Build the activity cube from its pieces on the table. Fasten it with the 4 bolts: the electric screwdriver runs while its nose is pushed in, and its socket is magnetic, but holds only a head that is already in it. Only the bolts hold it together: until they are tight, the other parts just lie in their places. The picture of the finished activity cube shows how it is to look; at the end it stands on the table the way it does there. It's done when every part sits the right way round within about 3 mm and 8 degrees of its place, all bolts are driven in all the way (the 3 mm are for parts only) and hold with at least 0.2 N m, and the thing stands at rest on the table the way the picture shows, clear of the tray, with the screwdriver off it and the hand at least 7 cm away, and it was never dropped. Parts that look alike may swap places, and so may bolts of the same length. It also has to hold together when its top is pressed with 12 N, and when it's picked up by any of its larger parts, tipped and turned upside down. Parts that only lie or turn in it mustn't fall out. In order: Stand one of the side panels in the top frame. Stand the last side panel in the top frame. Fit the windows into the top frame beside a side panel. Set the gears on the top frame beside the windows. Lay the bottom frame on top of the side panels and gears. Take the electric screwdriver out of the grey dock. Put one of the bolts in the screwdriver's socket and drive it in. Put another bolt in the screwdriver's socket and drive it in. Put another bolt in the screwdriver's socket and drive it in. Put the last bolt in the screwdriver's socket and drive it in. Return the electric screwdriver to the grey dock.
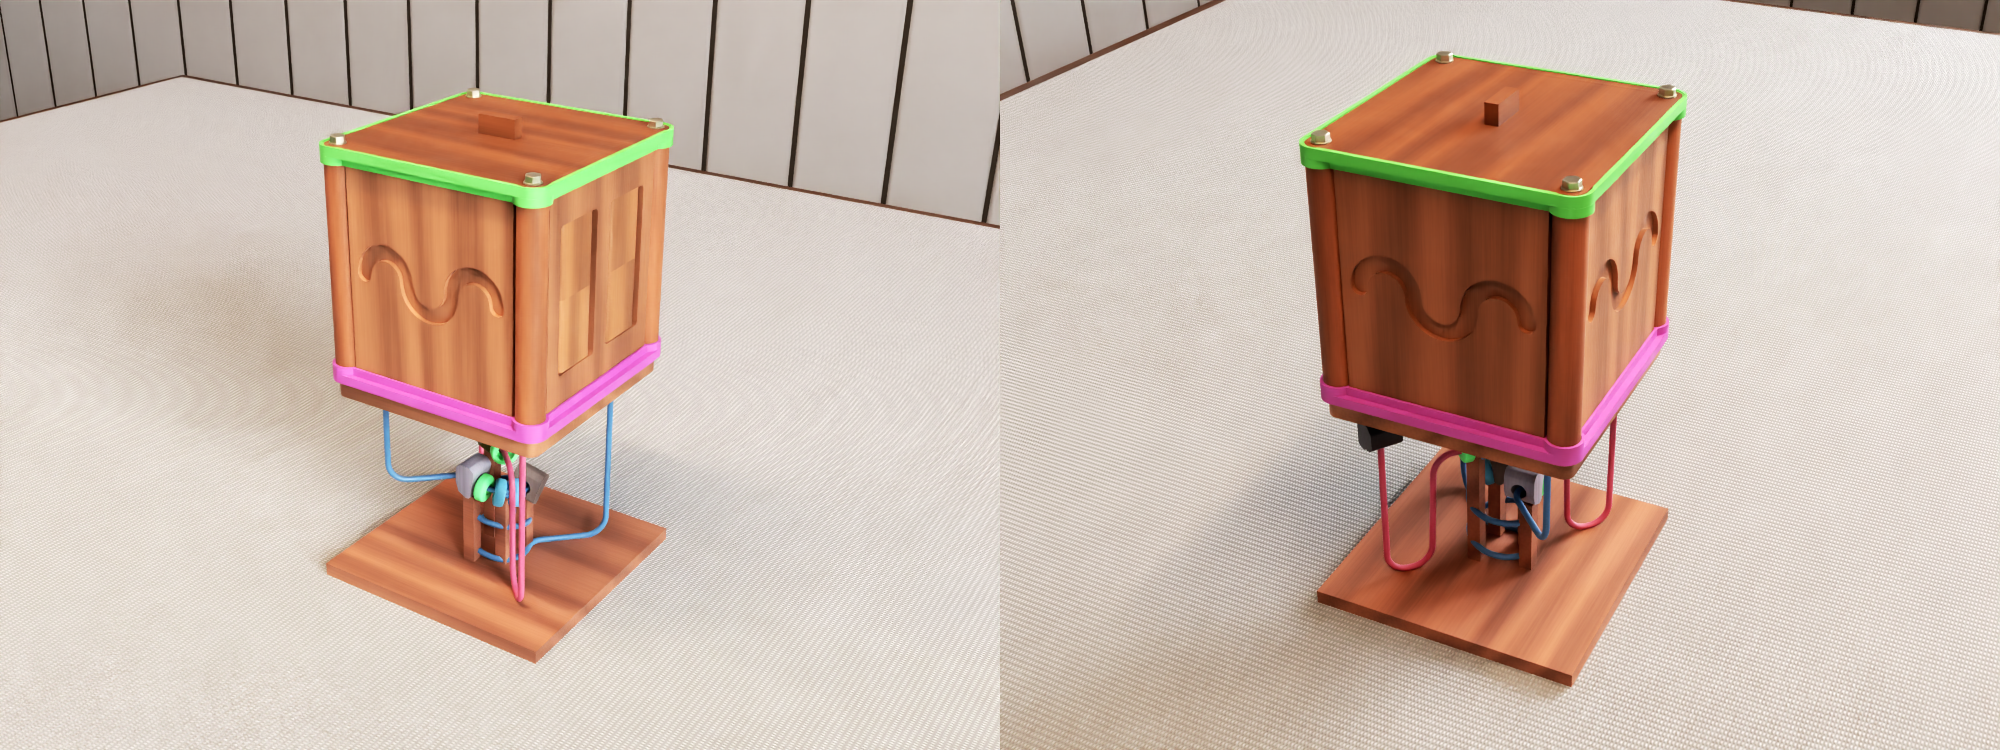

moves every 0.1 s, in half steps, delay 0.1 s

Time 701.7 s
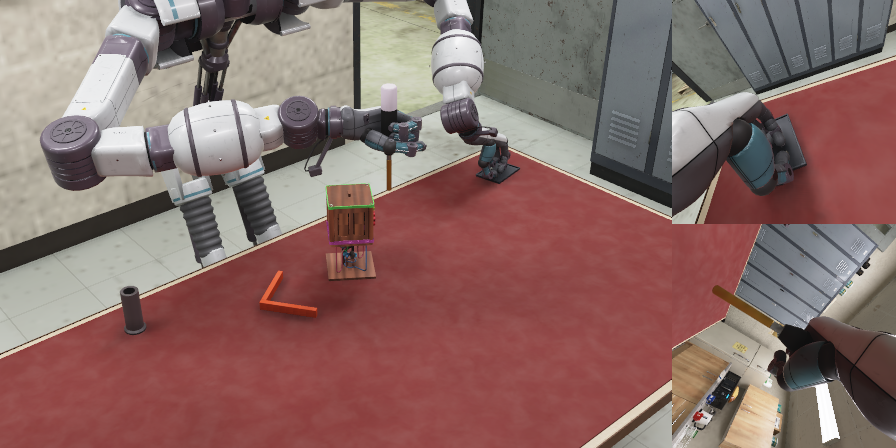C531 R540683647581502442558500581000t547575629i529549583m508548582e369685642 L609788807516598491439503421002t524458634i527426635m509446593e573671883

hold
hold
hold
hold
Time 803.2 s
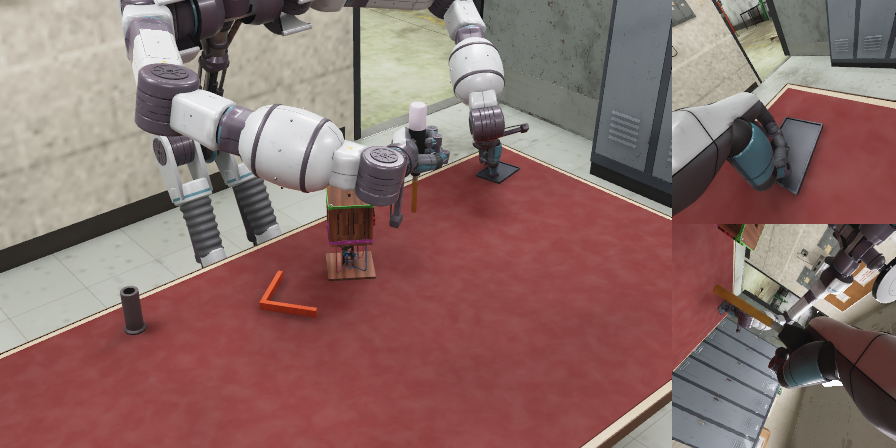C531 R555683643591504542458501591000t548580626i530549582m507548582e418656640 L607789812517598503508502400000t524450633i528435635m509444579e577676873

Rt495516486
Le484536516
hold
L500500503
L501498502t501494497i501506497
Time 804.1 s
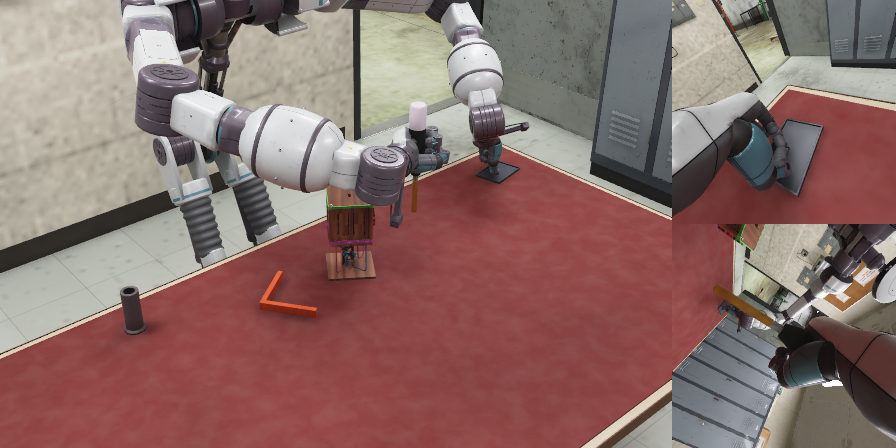C531 R555683643591504542458501591000t548580625i530549582m507548582e418656640 L607787812517598503508502400000t524450633i528435635m509445580e575680876

Rm500508491 L490480500m500499499
L487480499
Rt495516488 L487486499t502492496
L489490498
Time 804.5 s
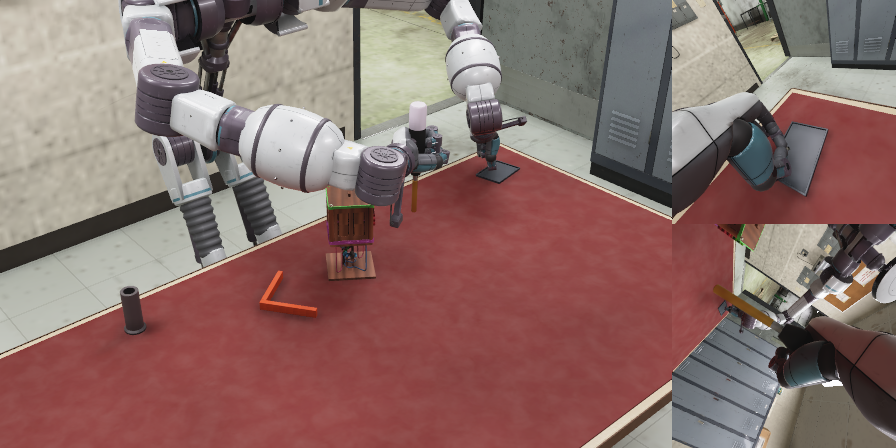C531 R555683643591504542458501591000t548580625i530549582m508548582e418656640 L605783812517598503508502400000t524450633i528435635m509444579e575678877

hold
L498498501
hold
hold
hold
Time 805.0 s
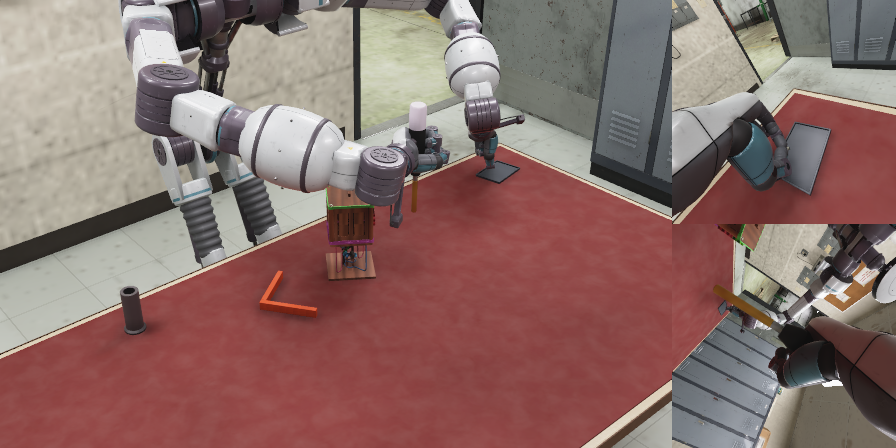C531 R555683643591504542458501591000t548580626i530549582m508548582e418657640 L604782812517598503508502400000t524450633i528435635m509444579e575677878

hold
hold
hold
hold
Rt496516487
hold
hold
hold
hold
hold
hold
hold
Lt501492495
hold
Rm500508490
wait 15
Rt495515487
hold
Li501506497
hold
hold
Ri501505486
hold
Rt496515488
hold
hold
hold
hold
hold
hold
hold
hold
Rt496515489
hold
L500498500
L498492497
L496482491
L493476480493502500500
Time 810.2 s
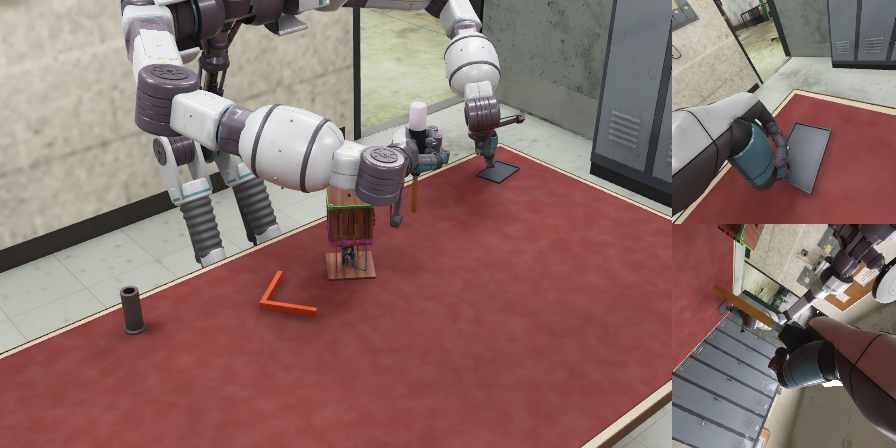C531 R555683643591504542458501591000t548580626i530549582m508548582e418657640 L603781811517598503508502400000t524450633i528435635m509444579e575677878

L489474468484506499500
L485472454474512499500
L481472442470516499500
Rm499508490 L479472436467518499500
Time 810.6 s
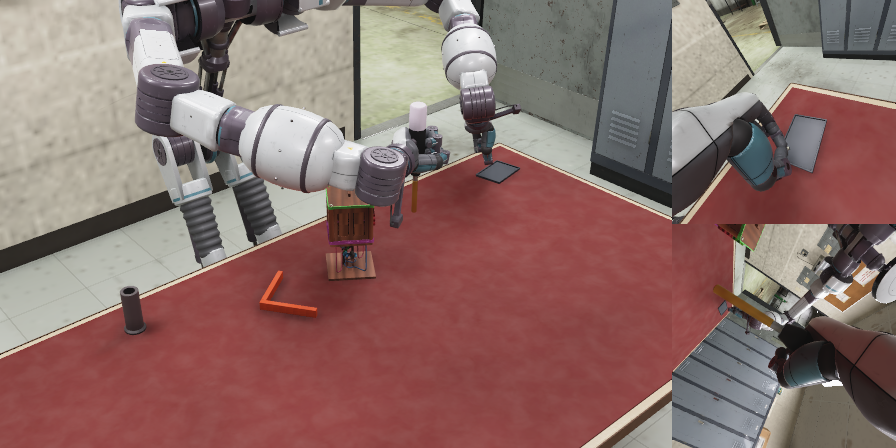C531 R555683643591504542458501591000t548580626i530549582m508548582e418657640 L601776803518598490502489401000t524450633i528435635m509444579e574674880

L478476432466518500500
Rt495515488 L477480430464518498500
L476482429466520497500
L475484427466522497500
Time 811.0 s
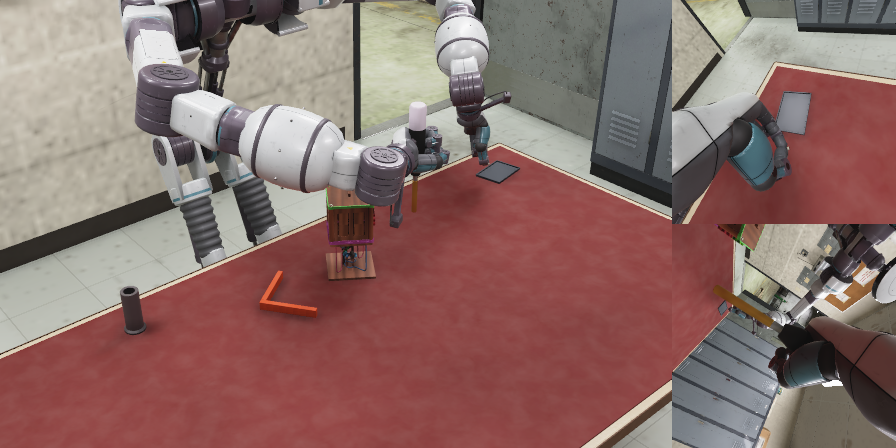C531 R555683643591504542458501591000t548580626i530549582m507548582e418657640 L596771788515592465490466407000t524450633i528435635m509444579e573670883

L474486425466522497500
L474486425468522496500
L472488427468524496500
L474488425469524495500
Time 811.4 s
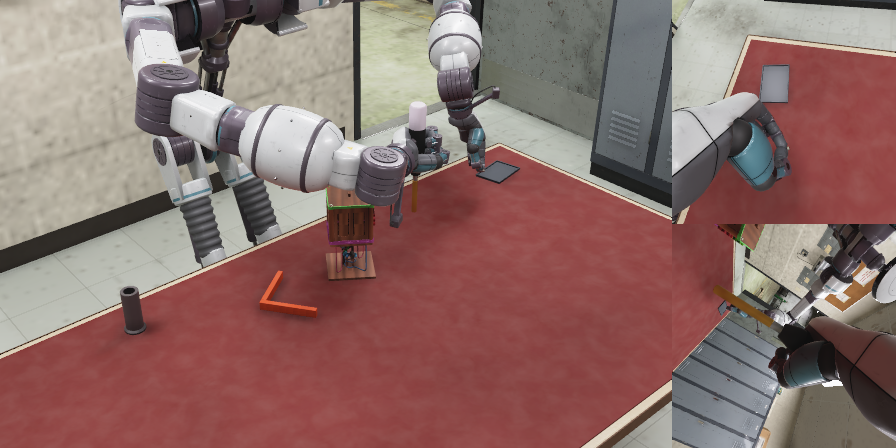C531 R555683643591504542458501591000t548580626i530549582m507548582e418657640 L589767769509580440473444422000t524450633i528435635m509444579e573669884

Rm500508491 L474490425469524495500
L474490423469526495500
L474492423469526495500
L475492424471526494500e505512486
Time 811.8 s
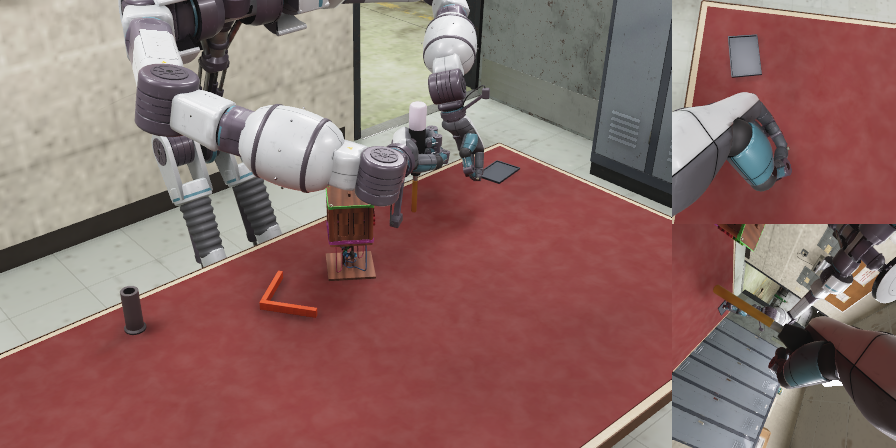C531 R555683643591504542458501591000t548580626i530549582m507548582e418657640 L584764754500567426460432438000t524450633i528435635m509444579e573671883

L478492425470526492500
L478492425470526492500
L475494424473526493500t502491494
L477492423473526493500
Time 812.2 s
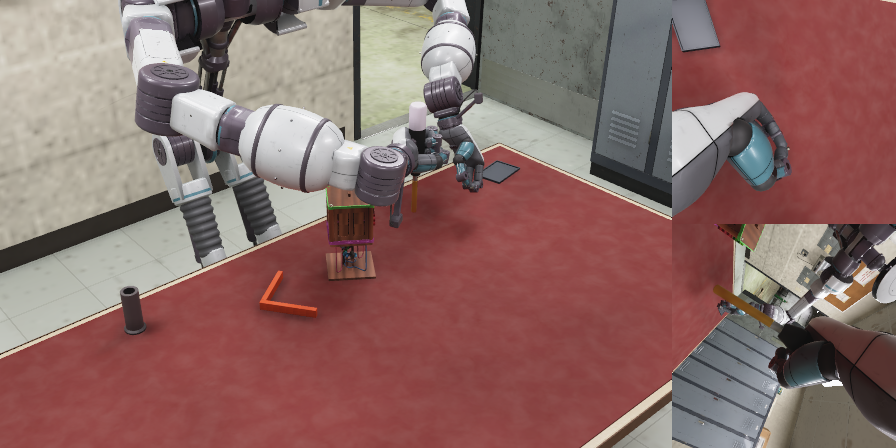C531 R555683643591504542458501591000t548580626i530549582m507548582e418656640 L578762737488551415447424462000t524450633i528435635m509444579e574675880

Rt496516487 L477494423473526493500
L478496425473526493500
L478494422473528490500
L478494422473528490500e509534461
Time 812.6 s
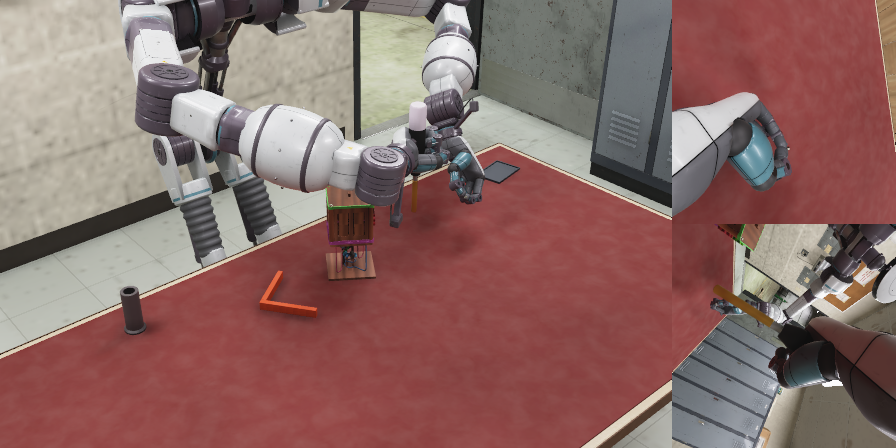C531 R555683643591504542458501591000t548580626i530549582m507548582e418656640 L572760721473536410438423488000t524450633i528435635m509444579e575682874

L480494424474528491500
L480494424474528491500
Rm500508490 L477496423476528490500
L476496421476528490500
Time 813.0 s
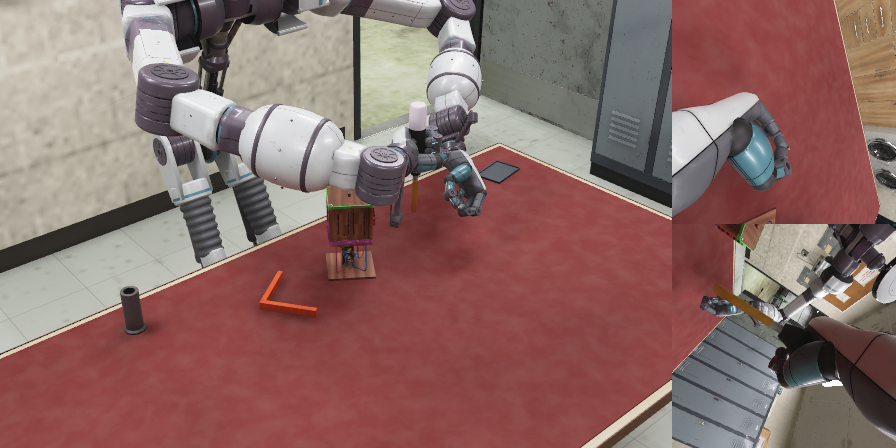C531 R555683643591504542458501591000t548580626i530549582m507548582e418656640 L566758705456521413433427515000t524450633i528435635m509444579e577689866

L477496420476528490500
L478496422477528492500
L478496422477528492500
L478494422476528490500
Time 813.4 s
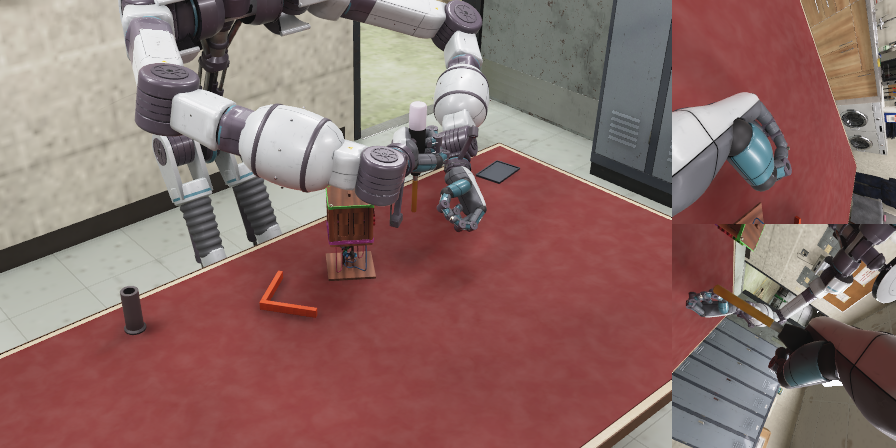C531 R555683643591504542458501591000t548580626i530549582m508548582e418656640 L560756689440510421435436541000t524450633i528435635m509444579e580694852

L477494423477530489500
L478492425479530491500e524466386
L478492422479530491500
L475496424481530491500e507478379
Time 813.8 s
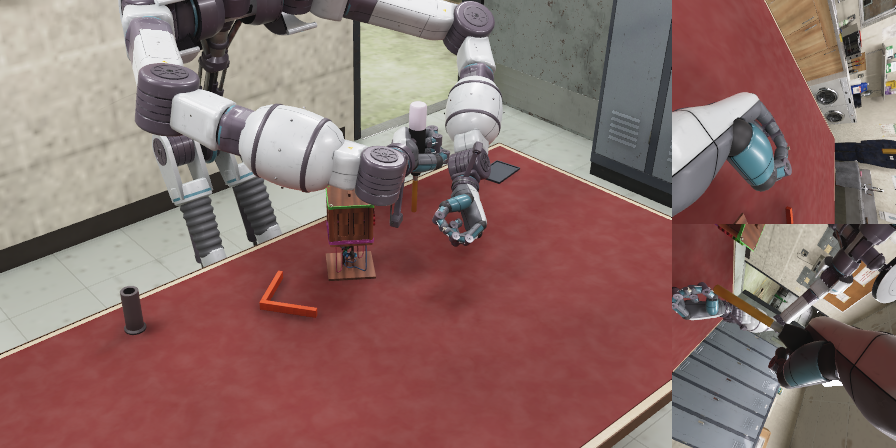C531 R555683643591504542458501591000t548580626i530549582m508548582e418656640 L554754673424502434443449564000t524450633i528435635m509444579e586688829

L477490423481530491500
L474490423481530491500e492482375
L472496424481530491500e483486370
L474492423479530491500
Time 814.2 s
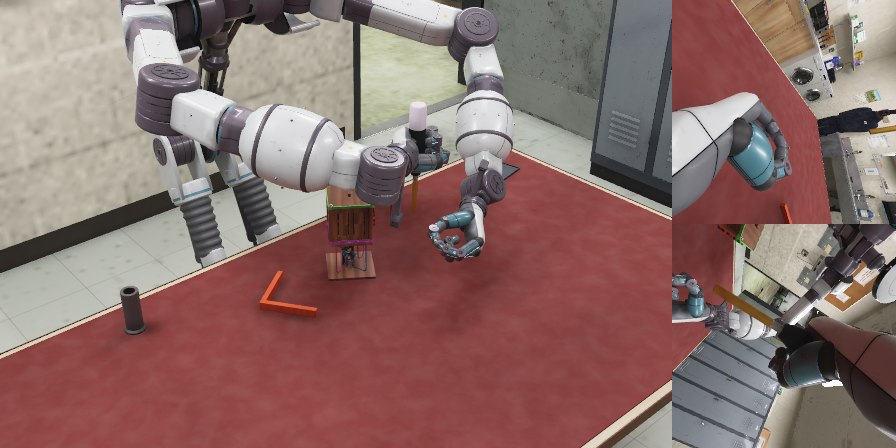C531 R555683643591504542458501591000t548580626i530549582m508548582e418656640 L548753658412498453457463582000t524450633i528435635m509444579e585685804

L472492424480530492500i501505498
L469494429483530493500
L468492432483528493500e449508381
L470490441485522493500
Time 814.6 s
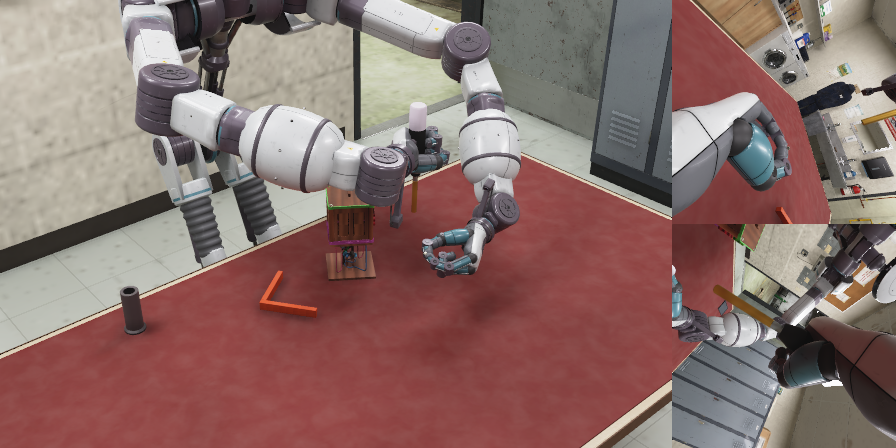C531 R555683643591504542458501591000t548580626i530549582m508548582e418656640 L542751643403498475476478594000t524450633i528435635m509444579e577686778

L471492452492514496500e461502425
L476496470
L483494483
L492498496
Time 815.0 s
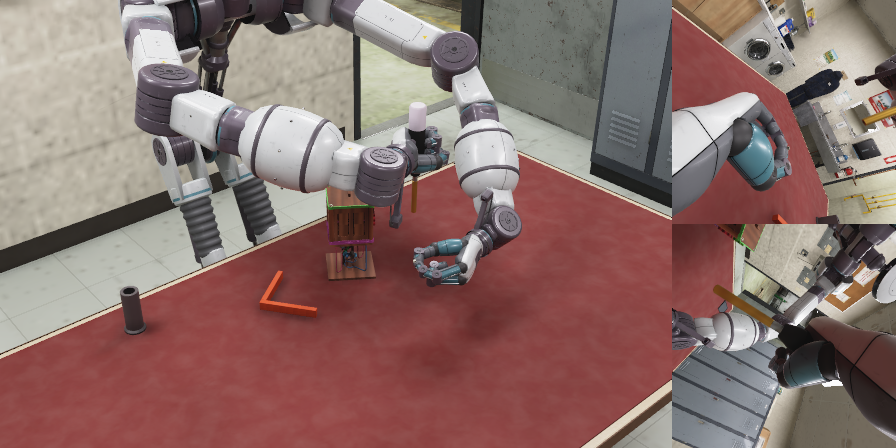C531 R555683643591504542458501591000t548580626i530549582m508548582e418656640 L536750635401499484484483597000t524450633i528435635m509444579e569686762

hold
hold
hold
hold
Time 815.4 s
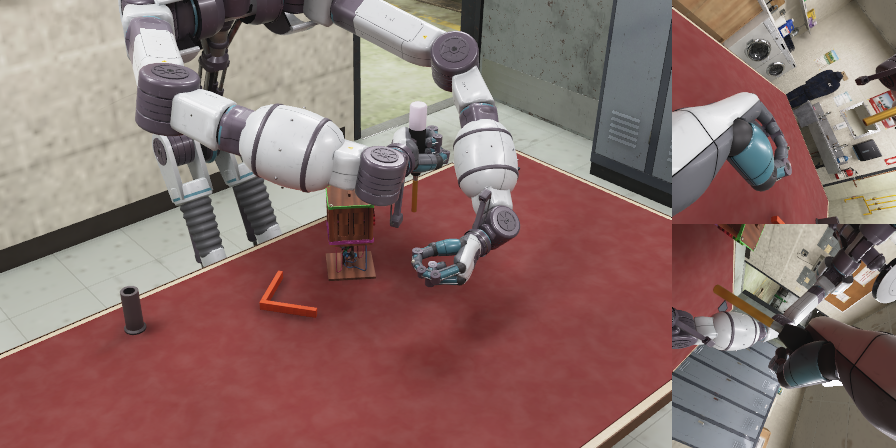C531 R555683643591504542458501591000t548580626i530549582m508548582e418656640 L535750635401499483483483597000t524450633i528435635m509444579e569686762

L500500500498502501500
hold
hold
hold
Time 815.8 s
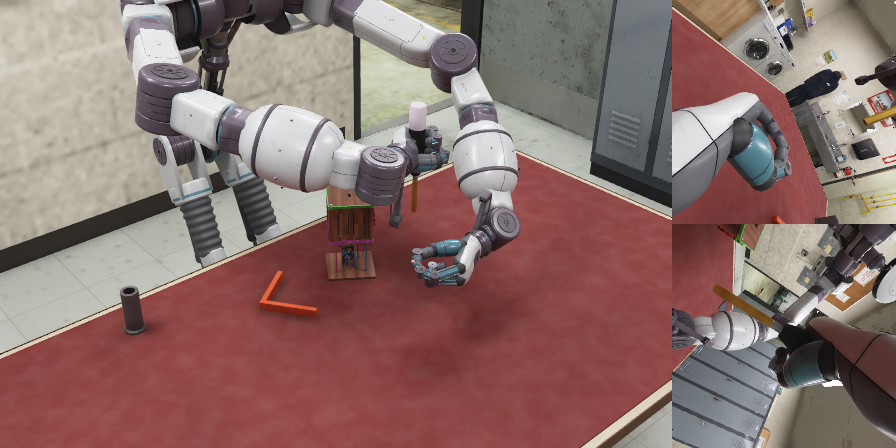C531 R555683643591504542458501591000t548580626i530549582m508548582e418656640 L535750634401499484484483597000t524450633i528435635m509444579e568686761

hold
hold
Rt495515488
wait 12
Ri501505487
hold
hold
hold
hold
Rt496515487
hold
hold
Rt496515488
hold
hold
hold
hold
hold
hold
Rt496515489
Li500505499
hold
hold
hold
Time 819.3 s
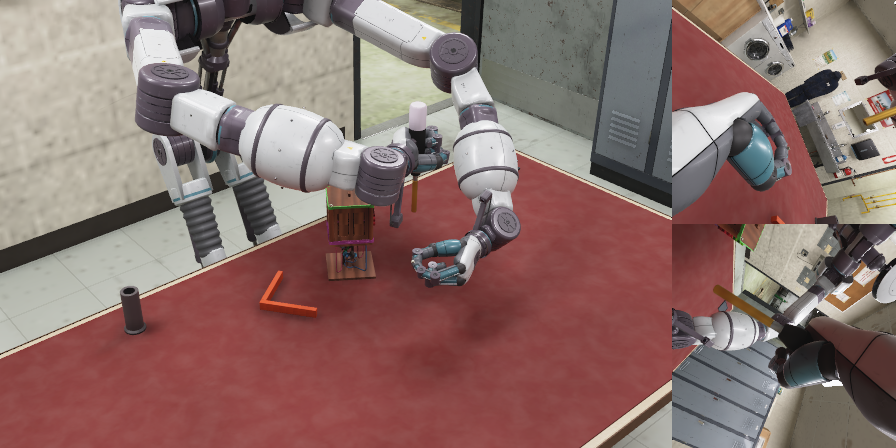C531 R555683643591504542458501591000t548580626i530550582m508548582e418656640 L535750634401499484484483597000t524450633i528436635m509444579e568686761

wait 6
Rt495515488 Lt503490493
Li501504499
hold
Lt502490493
hold
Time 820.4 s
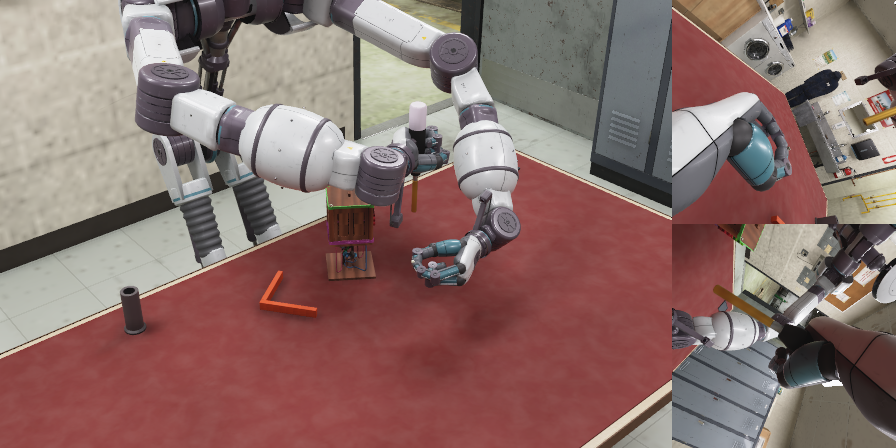C531 R555683643591504542458501591000t548580626i530550582m508548582e418656640 L535750634401499484484483597000t524450633i528435635m509444579e568686761

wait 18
Rt496515488
hold
hold
hold
hold
hold
hold
hold
Rm501508491
hold
hold
hold
Rm500508490
hold
hold
hold
Rm499508490
hold
L500492500
L500484500497498500500
R500498500498502501500 L500470500496498501500
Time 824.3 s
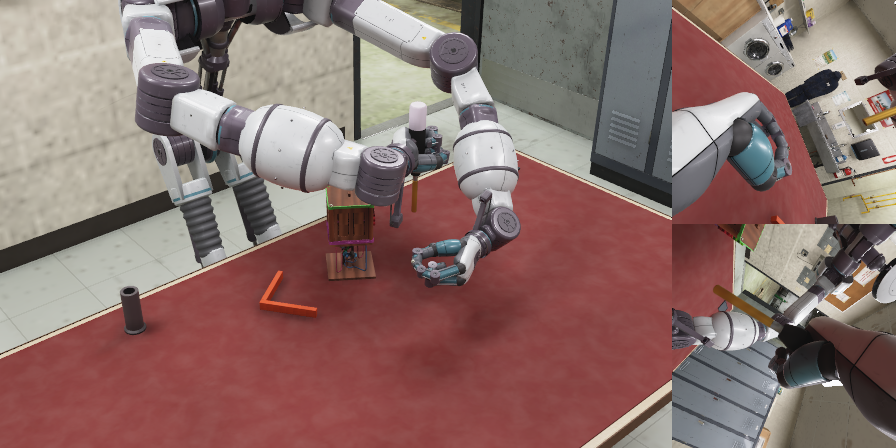C531 R555683643591504542458501591000t548580626i530550582m507548582e418656640 L535749634401499484484483597000t524450633i528435635m509444579e568686761

L500458503495498504500
R499498498500502503500 L501446502492498506500
R499498498500502503500 L501444502491496504500
R502498499500504503500 L500448500491496504500
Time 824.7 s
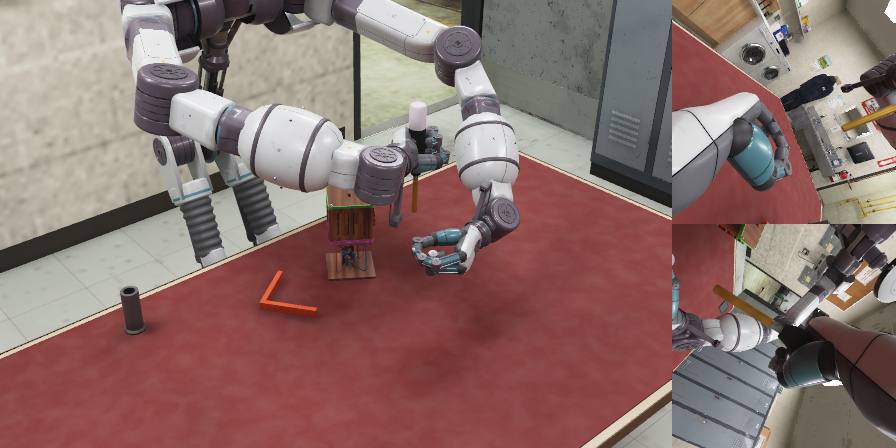C531 R555683643591504541459501591000t548580626i530550582m507548582e417656640 L536741635402496482483487598000t524450633i528435635m509444579e571683764

L500446500492496506500
R499498498498502501500 L498448501494498505500
R497500500498502501500 L500446500
L501456502497500502500
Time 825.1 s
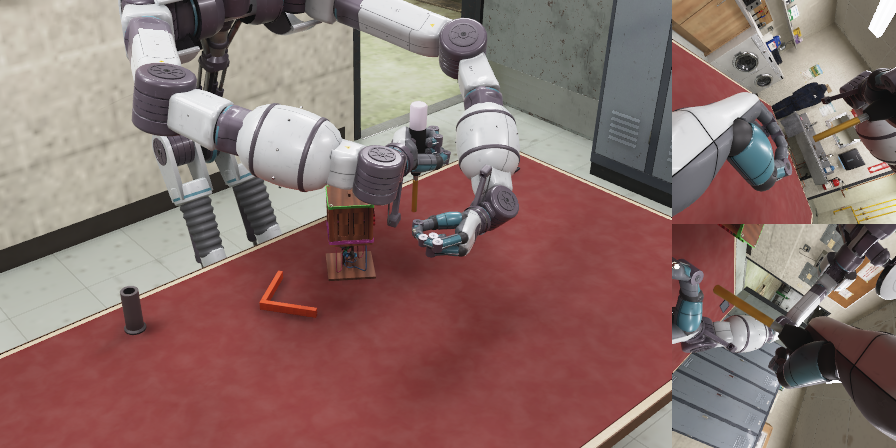C531 R555683642592504539461501592000t548580626i530550582m507548582e416656640 L535730634402492480481492598000t524450633i528435635m509444579e574679769

R500498500m500508490 L498472501498500501500
L500490500
L502494499
hold
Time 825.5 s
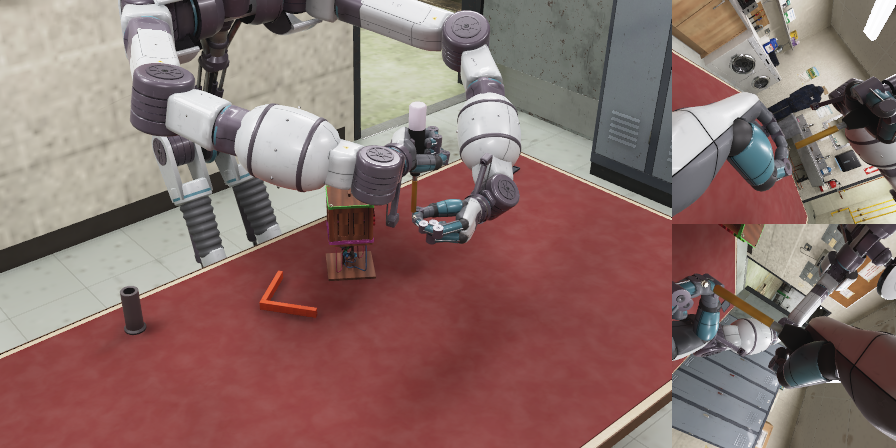C531 R555683642592504538462501592000t548580626i530550582m508548582e416656639 L536723634402491480480493598000t524450633i528435635m509444579e576676770

hold
hold
hold
Rt495515488
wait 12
Ri502505486
hold
hold
hold
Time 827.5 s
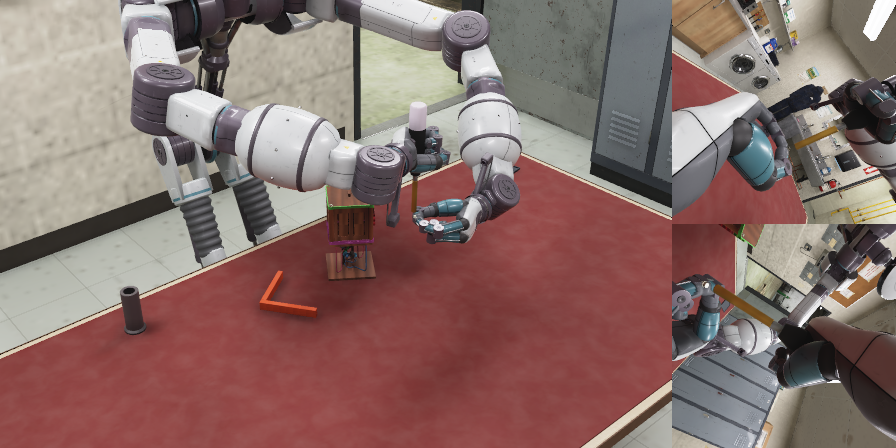C531 R555683642592504538462501592000t548580626i530550582m508548582e416656639 L536723634402491480481493598000t524450633i528435635m509444579e576676770

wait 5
Ri501505487
Lt502490493
Rt496515488
hold
hold
R500500500
R501502502
R501506502
R503506500
R502506499
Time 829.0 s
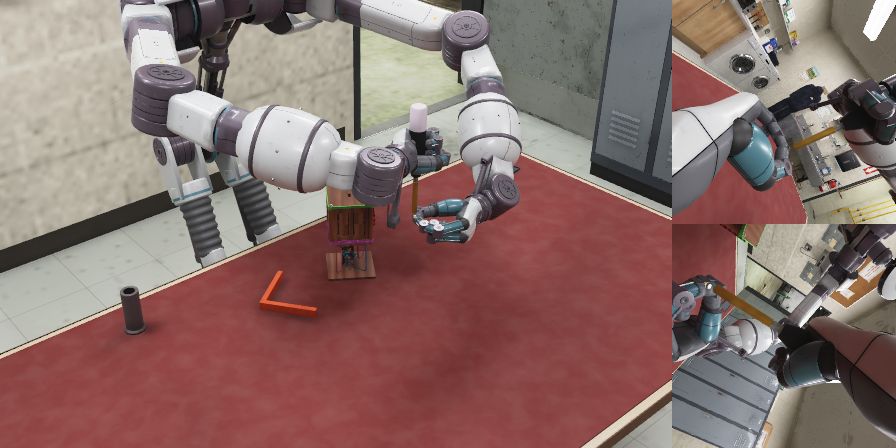C531 R555684642592504538462501592000t548580626i530550582m508548582e416657639 L535723634402491480481493598000t524450633i528435635m509444579e576676770

hold
R500502500
R498502501
R498504501
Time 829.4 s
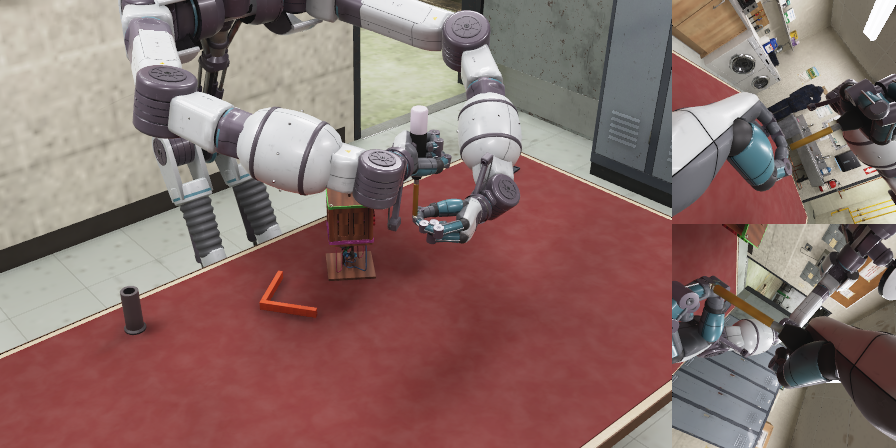C531 R556685642592504538462501592000t548580626i530550582m508548582e417657640 L535723634402491480481493598000t524450633i528435635m509444579e576676770

R500504500
R500504500 L500498500
R500504500
R500498500
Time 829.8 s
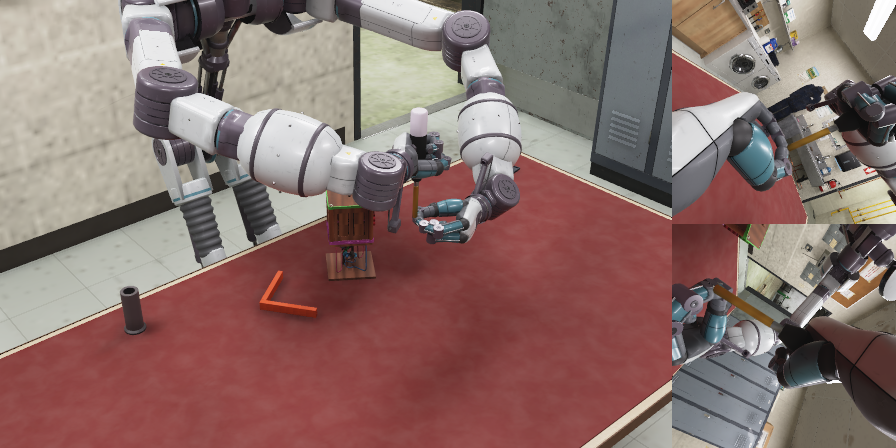C531 R556686642592504538462501592000t548580626i530549582m508548582e417658640 L535723634402491480481493598000t524450633i528435636m509444579e576676770

hold
hold
R498498501t495515488
hold
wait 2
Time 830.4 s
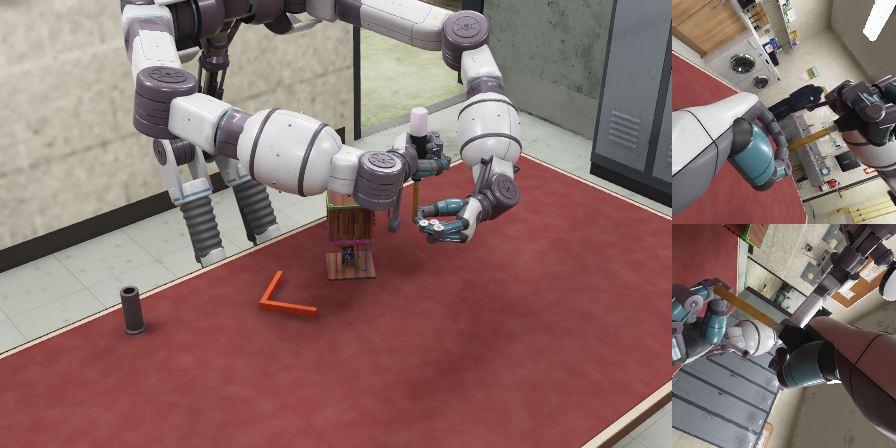C531 R556686642592504538462501592000t548580626i530549582m508548582e417658640 L535723634402491480481493598000t524450633i528435635m509444579e576676770

R500498500501502502500 Lt501493495i500503499
Lt501495496i500502499
Lt501496497i500501500
hold
Lt501497498m500501501
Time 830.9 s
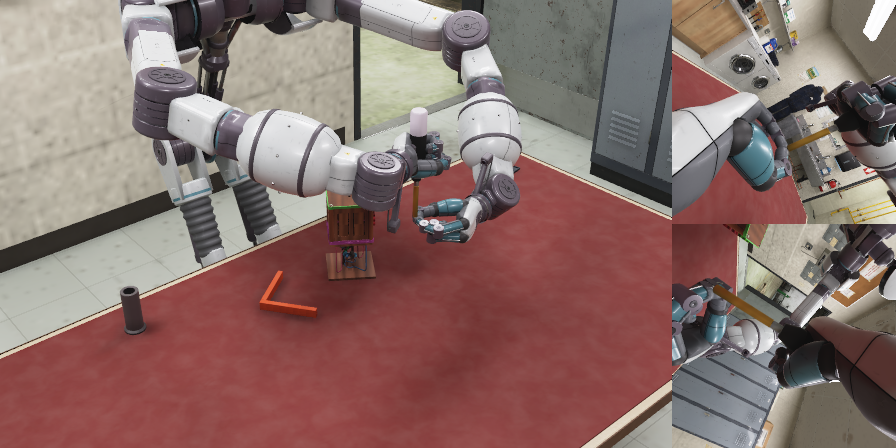C531 R556685642593504538462501593000t548580626i530549582m508548582e416658640 L536723634402491480481493598000t524451633i528436635m509444579e576676770

R498496501 Lm500501503
R498492501
R500486500i501505487 Lt500497498i500500499m500501503
R500484500 Lm500501503
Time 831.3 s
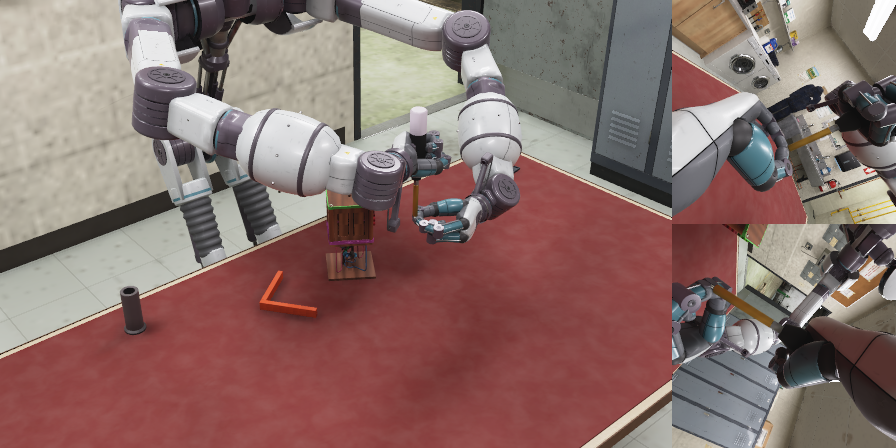C531 R556685642593504538462501593000t548580626i530549582m508548582e416658640 L535723634402491480481493598000t525451633i528435636m509445581e576676770

R500486500 Lt500498498
R498490501 Lt500499500i500501500m500500502
Lt500499500m500500502
R500498500
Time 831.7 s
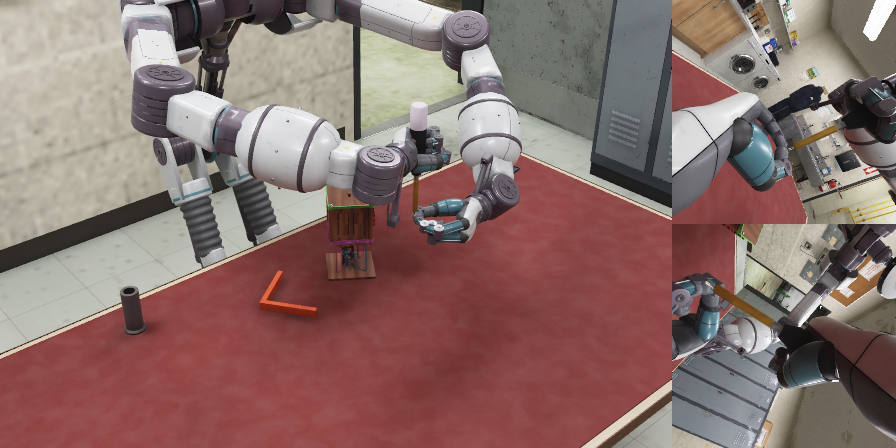C531 R556682642593504537462501593000t548580626i530550582m508548582e416657639 L536723634402491480481493598000t524450633i528435635m509446584e576676770

hold
Lm500500501
hold
hold
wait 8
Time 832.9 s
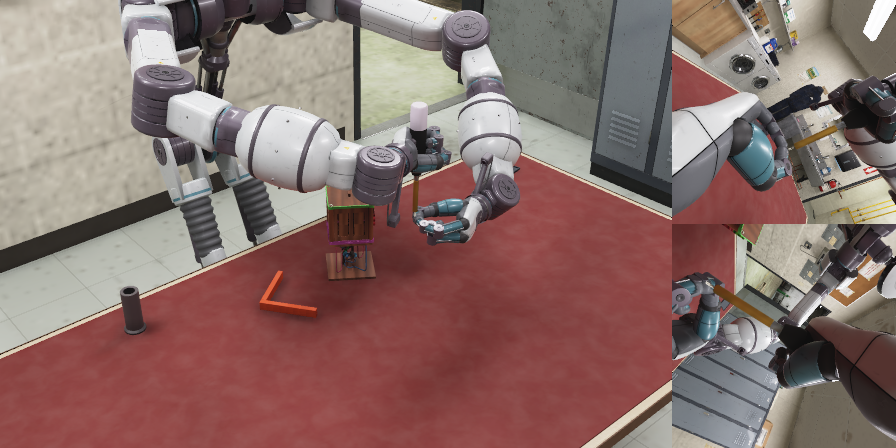C531 R556683642593504537463500593000t548580626i530550582m508548582e416657639 L536723634402491480481493598000t524450633i528435635m509446586e576676770

hold
hold
hold
hold
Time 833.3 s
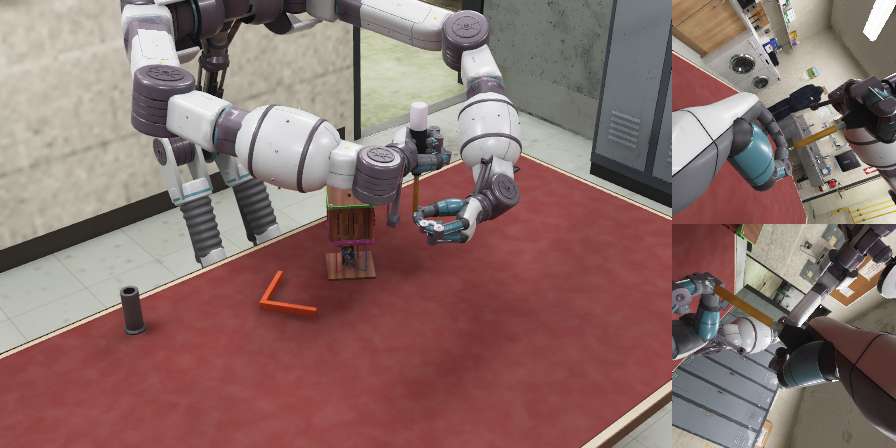C531 R556683642593504537463500593000t548580626i530550582m508548582e416657639 L536723634402491480481493598000t524450633i528435635m509446586e576676770

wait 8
Rt496515488
hold
hold
hold
hold
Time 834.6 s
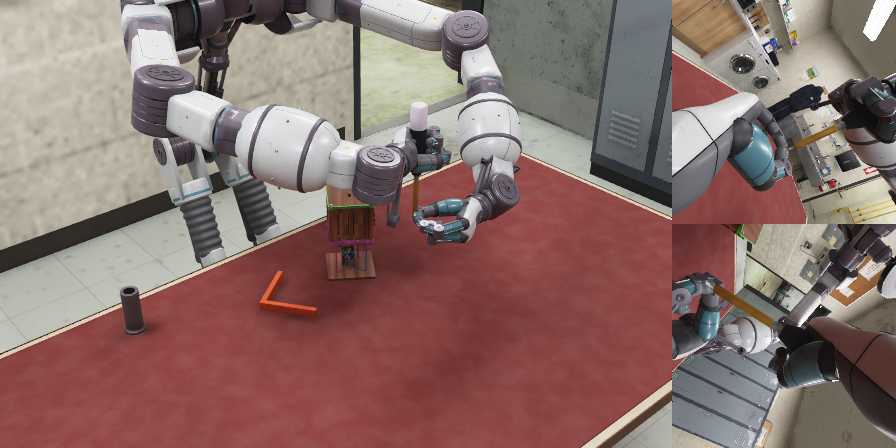C531 R556683642593504537463500593000t548580626i530550582m508548582e416657639 L536723634402491480481493598000t524450633i528435635m509446586e576676770

hold
hold
hold
hold
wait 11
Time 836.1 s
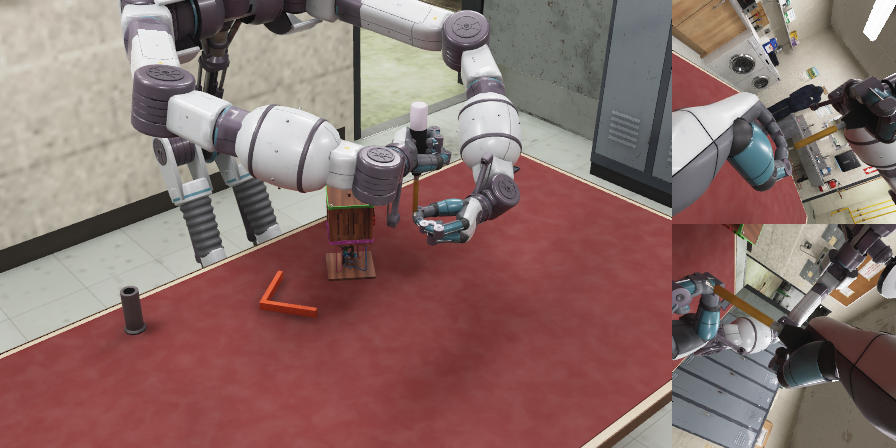C531 R556683642593504537463500593000t548580626i530550582m508548582e416657639 L536723634402491480481493598000t524450633i528435635m509446586e576676770

hold
hold
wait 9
R500496500 Lt500496498i500504498m500500501
R500490500 Lt501490495i501509495m500500499
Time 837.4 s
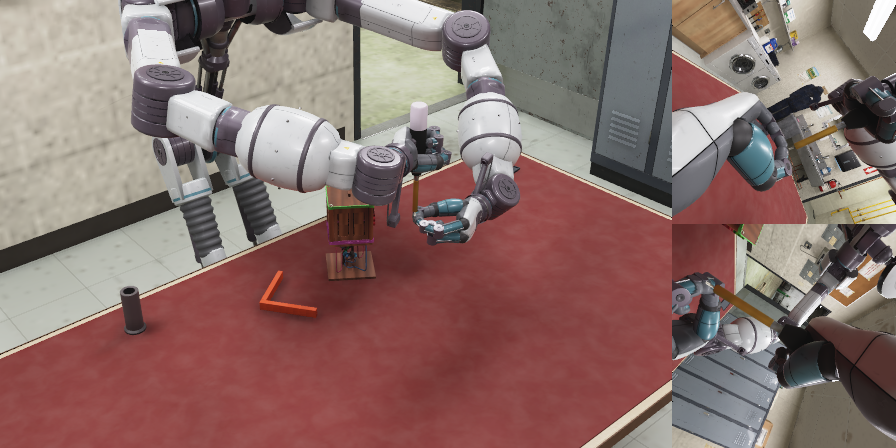C531 R556683642593504537463500593000t548580626i530550582m508548582e416657639 L536723634402491480481493598000t524450633i528435635m509446586e576676770

R500486503 L501500502t502485491i503514491m500499497
R496482505 L510502503t502486492i502511493m500500496
R491480511t495514488 L520504503499500498500t502488494i502509495m500500497
R480476527498498501500 L532504499497498492500t501490495i501507496m500500498
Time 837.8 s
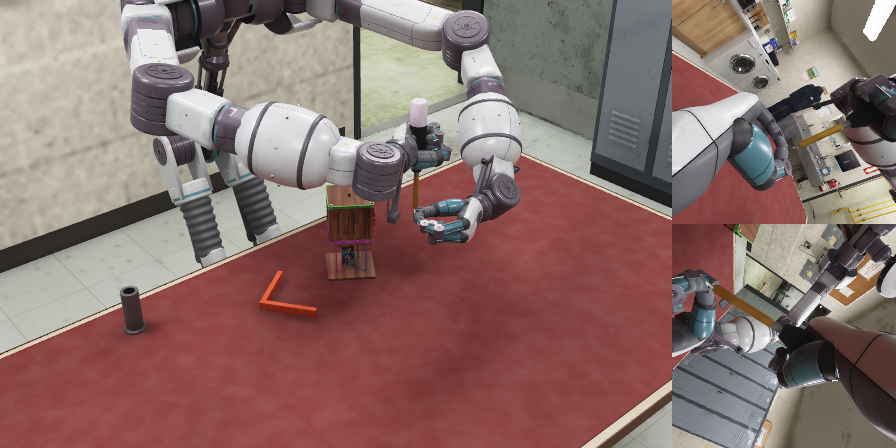C531 R555680642593504537463500593000t548580626i530550582m508548582e415656639 L536723635402491480481493598000t524449633i528437634m509445584e576676770

R465476545498496501500 L536502502494496485500t500494497i499505498m500499500
R453480561498494501500e441478490 L527496507490494475500t500495497i499503498m500500502
R443486575498492501500 L511492519489494471500t501496498m500500503
R438492582498492501500t495514489m501508490e435484492 L490490534488494469500i500502499m500501503e525464546
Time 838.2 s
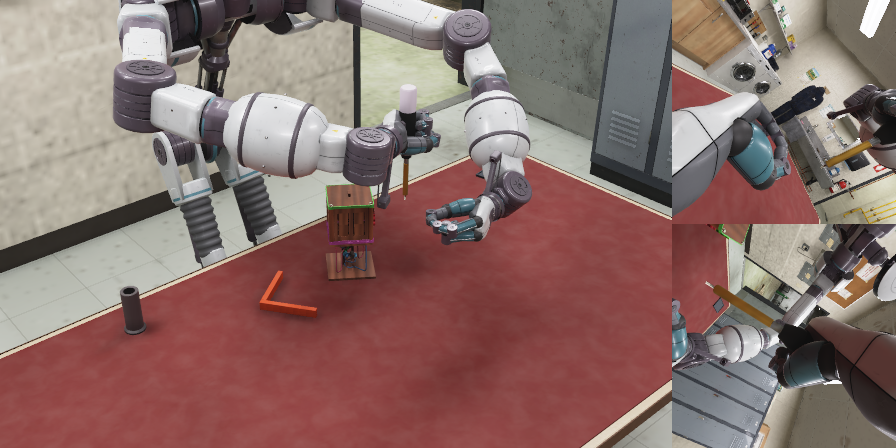C531 R550676651592504539461501592000t548580625i530550582m508548582e406653638 L543724635403500478478500597000t523449633i528437635m509445583e577675771

R438500582500492503500 L469496549488494469500t502493496i501505497m500500502e530462559
R439504583500490503500 L456494562486492471500
R441508582498490501500e449496497 L444494570487494472500
R444510582498490501500m500508490 L439498573490496475500m500500499
